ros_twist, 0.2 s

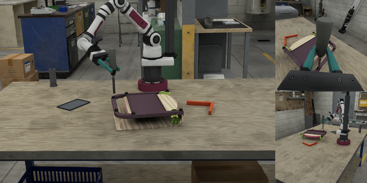R 395 -170 214, 63 67 -41, 73 -68 0, 34. Camera 2108 45 635, -95 -6 -29, -5 100 -3

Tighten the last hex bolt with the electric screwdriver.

twist: {linear: {x: -0.015, y: 0.001, z: 0.001}, angular: {x: 0.00, y: 0.00, z: 0.06}}
gripper: {position: 0.000}
